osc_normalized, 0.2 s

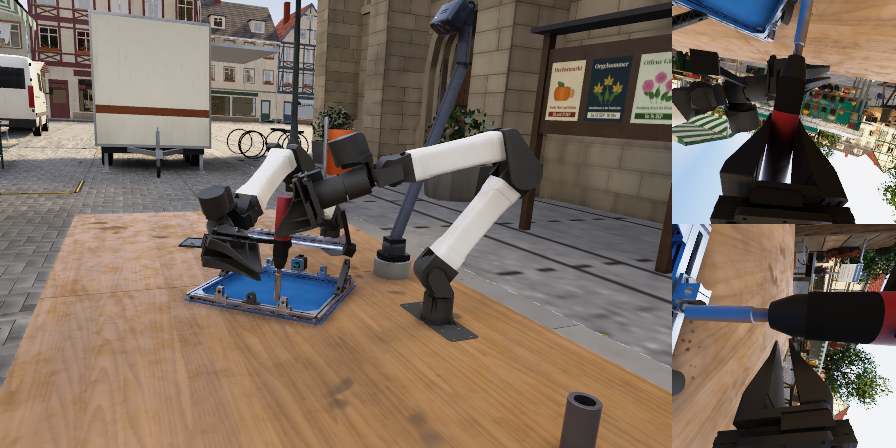R 423 215 105, 1 97 -24, -20 24 95, 13. L 369 189 179, 87 -34 -37, 35 94 -2, 31. Camera 655 1112 408, -39 -90 -21, -92 39 5

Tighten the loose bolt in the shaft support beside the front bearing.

[-0.024, -0.021, -0.049, 0.019, 0.003, 0.071, 0.64, 0.000, 0.000, 0.000, 0.000, 0.000, 0.000, 0.44]
